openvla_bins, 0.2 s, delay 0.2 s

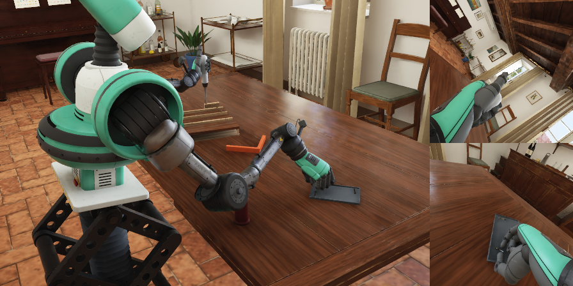R 334 139 1345, 16 79 60, 83 22 -51, 2, tips 17 34 107, 18 60 108, 6 44 74, -10 40 66, -21 39 60. L 0 -385 1891, 90 -40 19, 38 46 -80, 0, tips 69 -94 79, 21 -34 76, 5 -28 65, -11 -27 62, -27 -31 68. Base. Camera 706, -4 -91 -41

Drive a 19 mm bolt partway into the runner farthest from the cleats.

130 130 128 128 121 125 7 128 128 128 128 128 128 128 128 128 128 128 128 128 128 128 128 128 128 128 128 128 0 128 128 128 128 128 128 128 128 128 128 128 128 128 128 128 128 128 128
